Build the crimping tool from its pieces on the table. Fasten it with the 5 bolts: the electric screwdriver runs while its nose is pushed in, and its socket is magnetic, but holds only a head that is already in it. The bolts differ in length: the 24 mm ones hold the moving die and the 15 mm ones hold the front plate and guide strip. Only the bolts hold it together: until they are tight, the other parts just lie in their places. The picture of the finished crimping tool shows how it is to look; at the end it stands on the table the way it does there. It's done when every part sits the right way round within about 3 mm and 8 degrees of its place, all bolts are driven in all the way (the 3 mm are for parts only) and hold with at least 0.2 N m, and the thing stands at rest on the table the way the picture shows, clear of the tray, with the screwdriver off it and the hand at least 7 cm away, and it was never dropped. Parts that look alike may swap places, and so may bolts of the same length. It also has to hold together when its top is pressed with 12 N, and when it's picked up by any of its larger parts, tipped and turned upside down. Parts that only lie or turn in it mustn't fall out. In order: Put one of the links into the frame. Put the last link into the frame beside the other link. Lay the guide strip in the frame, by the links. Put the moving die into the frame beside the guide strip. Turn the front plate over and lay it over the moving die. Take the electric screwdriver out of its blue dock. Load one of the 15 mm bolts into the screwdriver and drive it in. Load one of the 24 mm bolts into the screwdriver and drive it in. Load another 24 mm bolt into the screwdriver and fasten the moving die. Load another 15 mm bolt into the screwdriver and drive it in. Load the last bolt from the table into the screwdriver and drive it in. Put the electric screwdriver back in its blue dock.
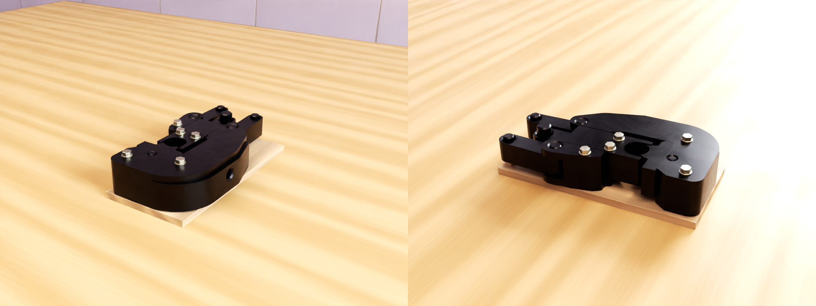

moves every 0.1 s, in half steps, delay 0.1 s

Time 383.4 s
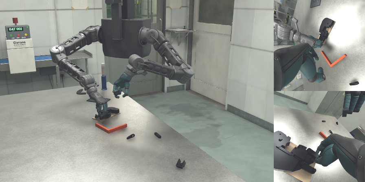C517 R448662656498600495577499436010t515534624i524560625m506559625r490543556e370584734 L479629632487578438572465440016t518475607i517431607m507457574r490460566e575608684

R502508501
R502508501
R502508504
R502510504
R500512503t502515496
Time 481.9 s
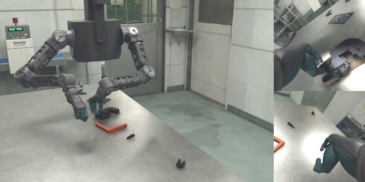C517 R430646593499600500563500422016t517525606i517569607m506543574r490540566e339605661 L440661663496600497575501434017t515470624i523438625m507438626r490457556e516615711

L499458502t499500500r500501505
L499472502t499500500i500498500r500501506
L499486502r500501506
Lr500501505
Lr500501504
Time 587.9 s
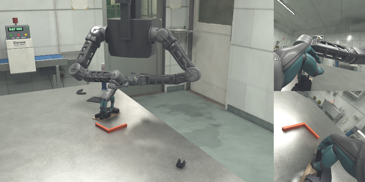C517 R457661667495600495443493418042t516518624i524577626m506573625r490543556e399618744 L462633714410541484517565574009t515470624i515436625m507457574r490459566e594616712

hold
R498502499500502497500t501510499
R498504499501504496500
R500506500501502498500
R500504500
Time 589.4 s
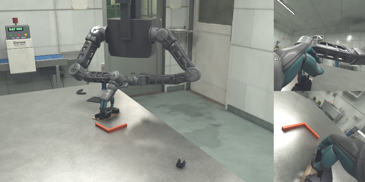C517 R456662667495600494443492418042t515517624i524576626m506572625r490543556e399618744 L462633714410541484517565574009t515470624i515436625m507457574r490459566e594616712

Rt501511499
hold
Rm500497499
hold
hold
hold
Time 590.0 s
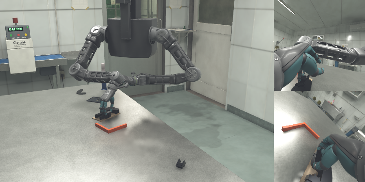C517 R456662667495600494443493418042t516517625i524577626m506573625r490543556e399618744 L462633714410541484517565574009t515470624i515436625m507457574r490459566e594616712

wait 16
Ri498494499
hold
hold
Rm501498500
hold
hold
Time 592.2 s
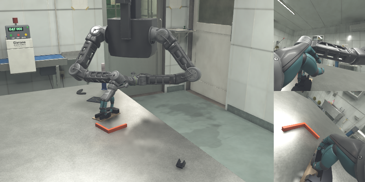C517 R456662667495600494443493418042t516517625i523577626m506573625r490543556e399618744 L462633714410541484517565574009t515470624i515436625m507457574r490459566e594616712

hold
hold
hold
hold
hold
hold
hold
Ri499493499
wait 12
Rt500511498
Rm500497500
hold
hold
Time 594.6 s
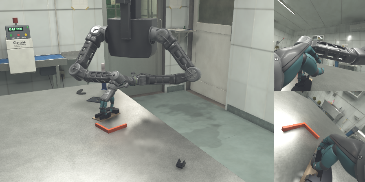C517 R456662667495600494443493418042t515517624i524577626m506573625r490543556e399618744 L462633714410541484517565574009t515470624i515436625m507457574r490459566e594616712

hold
Rt501510498
hold
hold
Rt501511499
Ri499494499
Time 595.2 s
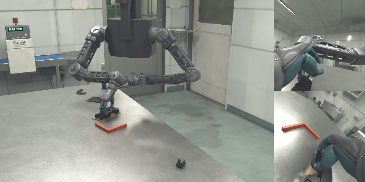C517 R456662667495600494443493418042t515517624i524577626m506573626r490543556e399618744 L462633714410541484517565574009t515470624i515436625m507457574r490459566e594616712

hold
hold
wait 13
Rt502511498
hold
hold
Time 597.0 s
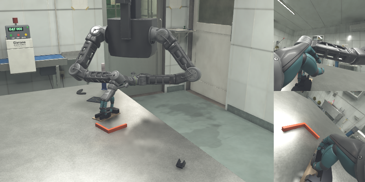C517 R456662667495600494443493418042t515517624i524577626m506573626r490543556e399618744 L462633714410541484517565574009t515470624i515436625m507457574r490459566e594616712

Rt501510499
hold
Rt500510499
Rt500511498
hold
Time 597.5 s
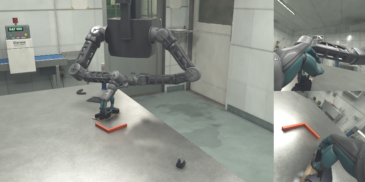C517 R456662667495600494443493418043t516517624i524577626m506573626r490543556e399618744 L462633714410541484517565574009t515470624i515436625m507457574r490459566e594616712

hold
hold
Rt501510499
hold
hold
hold
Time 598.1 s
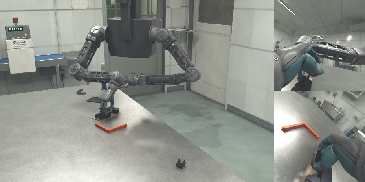C517 R456662667495600494443493418043t516517624i524577626m506573626r490543556e399618744 L462633714410541484517565574009t515470624i515436625m507457574r490459566e594616712

Rt501511498
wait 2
Rt500505500i500497500m500499500
Rt500500501i500499500m500499500
Rt500498500i500502500m500502500
Rt500496500i500504500m500505500
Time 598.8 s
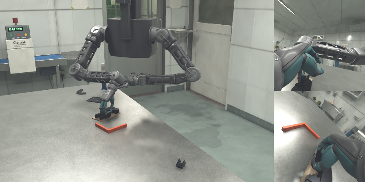C517 R456662667495600494443493418044t515516625i524577626m506573626r490543556e399618744 L462633714410541484517565574009t515470624i515436625m507457574r490459566e594616712

Rt500495500i500506500m500510500r500499502
Rt500497500i500504500m500510500r500498506
Rt500499500i500501500r500497507
Rr500498506
Rt500499500i499500500r500499504
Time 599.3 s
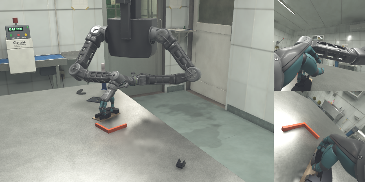C517 R456662667495600494443493418056t515512625i524583626m506583625r490541561e399618744 L462633714410541484517565574009t515470624i515436625m507457574r490459566e594616712

Rm500499500r500500503
R500492500
R500480500
R500466500
R500454500
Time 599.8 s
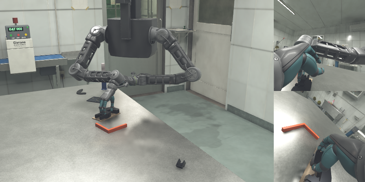C517 R456660667496600494443493418057t515511625i523582626m506583625r490540566e399618744 L462633714410541484517565574009t515470624i515436625m507457574r490459566e594616712

R503454500
R502466501
R500478500
hold
hold
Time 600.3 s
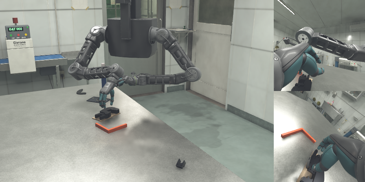C517 R456650667496600494443493418057t515511625i523582626m506583625r490540566e398616742 L462633714410541484517565574009t515470624i515436625m507457574r490459566e594616712

hold
hold
R500500500
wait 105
B501498496
B505494485
B511489470
B517484456
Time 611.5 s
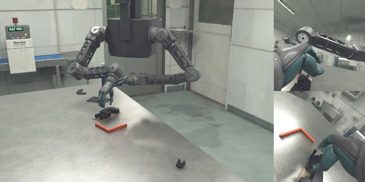C517 R454650667496600494441493419057t515511625i523582626m506583625r490540566e396616743 L461633714410542486518565574009t515470624i515436625m507457574r490459566e592616709

B522481445
B526478436
B529477431
B531479429
B531481430
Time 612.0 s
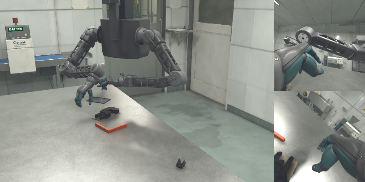C517 R417650671494600495425493434057t515511625i523582626m506583625r490540566e377616758 L433633715409541505533565568009t515470624i515436625m507457574r490459566e561616683

B530483434
B527487442
B523491453
B516494466
B509497480
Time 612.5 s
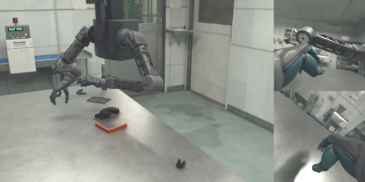C517 R377650681493600497412493454057t515511625i523582626m506583625r490540566e360616776 L404633720413541527549565558009t515470624i515436625m507457574r490459566e519616657

hold
hold
hold
hold
hold
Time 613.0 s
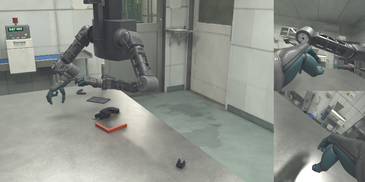C517 R375650682493600497411493456057t515511625i523582626m506583625r490540566e360616776 L403633721414542529550565557009t515470624i515436625m507457574r490459566e517616656

hold
hold
hold
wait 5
R500498500 L500506500
Re497510497 L500514500e500514500
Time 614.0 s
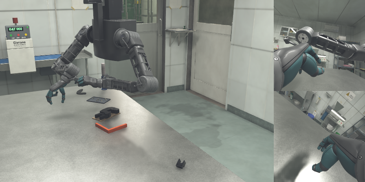C517 R375650682493600497411493456057t515511625i523582626m506583625r490540566e360616776 L402633721414541529550565557009t515470624i515436625m507457574r490459566e517616655

Re495520493 L500522500e500526500
Re495526493 L500528500e500532500
Re495526490 L500532500e500532500
Re495526490 L500534500e500534500
Re495524490 L500532500e500534500
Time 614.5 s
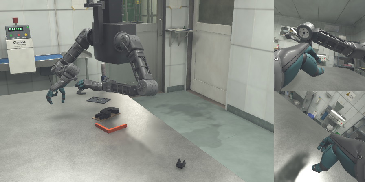C517 R375650682493600497411493456057t515511625i523582626m506583625r490540566e359621775 L402639721414542529550565557009t515470624i515436625m507457574r490459566e517623655

R500500500e497522492 L500528500e500530500
R500502500 L500522500
Re498510496 L500512500e500512500
hold
L500502500
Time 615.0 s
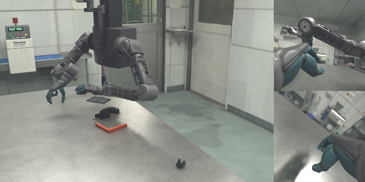C517 R375650682493600497410493456057t515511625i523582626m506583625r490540566e358626773 L402646721414541529550565557009t515470624i515436625m507457574r490459566e517630655

hold
hold
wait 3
Lt500501501i500498501m500500501
Lt500509502i500489502m499499509
Lt500523503i502474502m498489532
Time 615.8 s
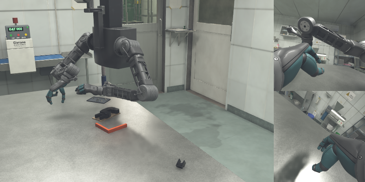C517 R375650682493600497410493456057t515511625i523582626m506583625r490540566e358626773 L402646721414541529550565557010t515471625i515435626m506457575r490459566e517630655

Lt501531500i506469500m499460547
Lt500532496i507473497m500447539
Lt500521496i506483496m502451518
Lm502472502
Lm501487499
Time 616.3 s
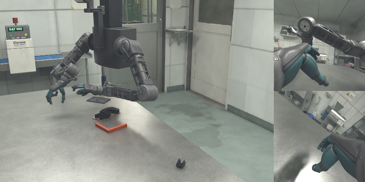C517 R375650682493600497410493456057t515511625i523582626m506583625r490540566e358626773 L402646721414541529550565557096t515510623i523397625m506402626r490459566e517630655

hold
hold
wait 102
L501500496498500499500
L504500480495496493500
L507500461492492488500
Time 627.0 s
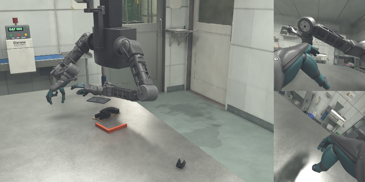C517 R375650682493600497410493456057t515511625i523582626m506583625r490540566e358626773 L402646721414542529551565556096t515512623i523395624m507394625r490459566e518629655

L510502437487490481500
L513502418483488477500
L515502410480486474500
L516504408481484473500e520444465
L514506408482484471500
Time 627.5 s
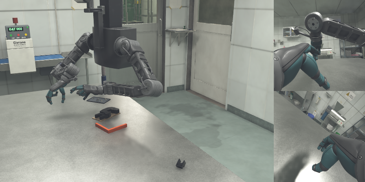C517 R375650682493600497411493456057t515511625i523582626m506583625r490540566e358626773 L406647699422562512558562553096t515512623i523395624m507394625r490459566e525616646

L509506407484486470500
L505506406484488470500
L501504405485488468500
L498504402486488467500
L496506401489488467500
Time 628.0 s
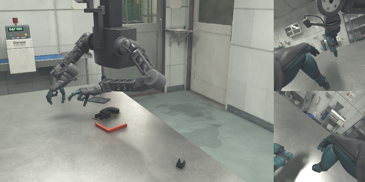C517 R375650682493600497411493456057t515511625i523582626m506583625r490540566e358626773 L408650673443582492568552552096t515512623i523395624m507394625r490459566e527602639

L495508400491492465500
L492510400493494465500
L485510405498496463500e476474479
L474508411503500463500
L456498422508504467500
